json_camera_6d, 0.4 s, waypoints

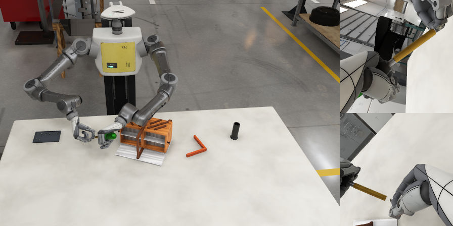R -404 129 1761, 89 40 21, -34 90 -29, 0, tips 19 45 122, 20 56 124, 7 47 75, -11 45 66. L -324 185 1642, -7 99 -11, 85 12 51, 0, tips 22 -64 115, 22 -41 73, 6 -39 73, -10 -36 67. Base. Camera 1333, 5 -80 -60
{"right": {"position": [-0.404, 0.129, 1.761], "rotation": [0.306, -0.191, -0.933, -0.335, 0.895, -0.293], "gripper": 0.000, "thumb": [0.019, 0.045, 0.122], "index": [0.020, 0.056, 0.124], "middle": [0.007, 0.047, 0.075], "ring": [-0.011, 0.045, 0.066]}, "left": {"position": [-0.324, 0.185, 1.642], "rotation": [-0.522, 0.058, 0.851, 0.850, 0.119, 0.514], "gripper": 0.000, "thumb": [0.022, -0.064, 0.115], "index": [0.022, -0.041, 0.073], "middle": [0.006, -0.039, 0.073], "ring": [-0.010, -0.036, 0.067]}, "base": [0.000, 0.000, 0.000]}

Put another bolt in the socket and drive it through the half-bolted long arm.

{"right": {"position": [-0.403, 0.129, 1.759], "rotation": [0.290, -0.204, -0.935, -0.410, 0.856, -0.314], "gripper": 0.000, "thumb": [0.019, 0.048, 0.121], "index": [0.020, 0.053, 0.122], "middle": [0.007, 0.047, 0.074], "ring": [-0.011, 0.045, 0.066]}, "left": {"position": [-0.323, 0.184, 1.641], "rotation": [-0.522, 0.056, 0.851, 0.850, 0.117, 0.513], "gripper": 0.000, "thumb": [0.025, -0.071, 0.110], "index": [0.022, -0.049, 0.060], "middle": [0.007, -0.048, 0.062], "ring": [-0.012, -0.046, 0.059]}, "base": [0.000, 0.000, 0.000]}
